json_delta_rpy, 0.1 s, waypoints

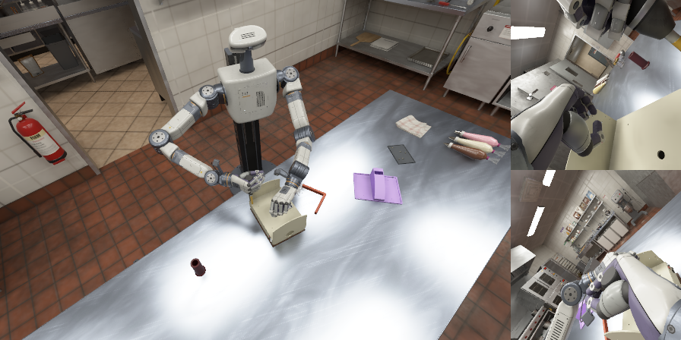R 591 -121 257, -6 100 3, 100 6 5, 0, tips 15 27 123, 21 40 122, 6 41 122, -10 39 74, -22 37 72. L 742 -114 148, 53 -31 -79, -34 77 -53, 4, tips 18 -33 107, 18 -60 108, 7 -44 74, -10 -40 66, -21 -39 60. Base. Camera 1245 -323 1075, -64 17 -75, 32 94 -7

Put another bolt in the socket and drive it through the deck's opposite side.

{"right": {"position": {"x": -1.2, "y": 0.3, "z": 10.1}, "rotation": {"roll": -0.1, "pitch": 0.2, "yaw": -0.1}, "thumb": {"thumb_x": 1.4, "thumb_y": 2.7, "thumb_z": -1.0}, "index": {"index_x": -0.5, "index_y": -1.2, "index_z": -0.1}, "middle": {"middle_x": 0.0, "middle_y": -0.8, "middle_z": 0.1}, "ring": {"ring_x": -0.2, "ring_y": 1.3, "ring_z": -8.0}, "little": {"little_x": 0.4, "little_y": 2.2, "little_z": -13.6}}, "left": {"position": {"x": -1.6, "y": 0.1, "z": 1.4}, "rotation": {"roll": 0.0, "pitch": -0.1, "yaw": 0.0}, "grip": 0.03, "thumb": {"thumb_x": -0.1, "thumb_y": -0.7, "thumb_z": 0.1}, "index": {"index_x": 0.6, "index_y": 0.7, "index_z": 0.0}, "middle": {"middle_x": 0.0, "middle_y": -0.1, "middle_z": 0.2}, "ring": {"ring_x": -0.2, "ring_y": -0.9, "ring_z": -0.1}, "little": {"little_x": 0.2, "little_y": 0.0, "little_z": 0.0}}, "base": {"forward": 0.0, "left": -0.1, "turn_left": 0.0}}
